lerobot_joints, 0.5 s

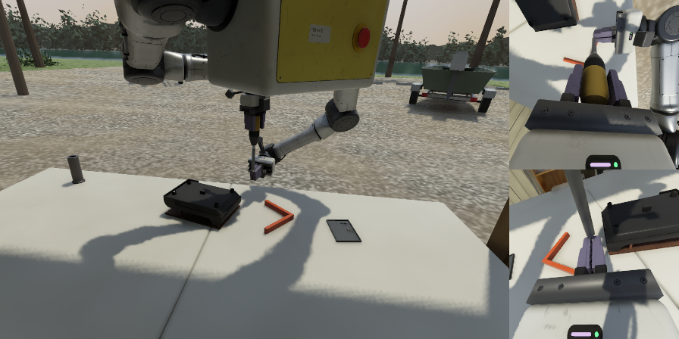R joints 22 36 -62 70 130 -82 57, 312 -156 869, -49 86 -13, 87 49 -1, 1. L joints 70 -5 -98 103 69 -89 -59, 306 -146 1057, 0 0 -100, 21 -98 0, 37. Torso joints 523. Base. Camera -399 413 1287, 72 -57 -40, -61 -79 3
{"right_j1.pos": 21.5, "right_j2.pos": 36.3, "right_j3.pos": -62.3, "right_j4.pos": 70.1, "right_j5.pos": 130.2, "right_j6.pos": -82.0, "right_j7.pos": 57.3, "right_grip.pos": 1, "left_j1.pos": 69.9, "left_j2.pos": -5.0, "left_j3.pos": -98.0, "left_j4.pos": 102.6, "left_j5.pos": 69.0, "left_j6.pos": -88.6, "left_j7.pos": -58.9, "left_grip.pos": 39, "t1.pos": 522.9, "forward.pos": 0.0, "left.pos": 0.0, "turn_left.pos": 0.0}

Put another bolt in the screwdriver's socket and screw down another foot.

{"right_j1.pos": 21.7, "right_j2.pos": 36.1, "right_j3.pos": -62.3, "right_j4.pos": 70.0, "right_j5.pos": 130.3, "right_j6.pos": -82.4, "right_j7.pos": 57.1, "right_grip.pos": 0, "left_j1.pos": 71.6, "left_j2.pos": -5.2, "left_j3.pos": -99.6, "left_j4.pos": 102.7, "left_j5.pos": 70.3, "left_j6.pos": -86.7, "left_j7.pos": -74.8, "left_grip.pos": 28, "t1.pos": 523.0, "forward.pos": 0.0, "left.pos": 0.0, "turn_left.pos": 0.0}
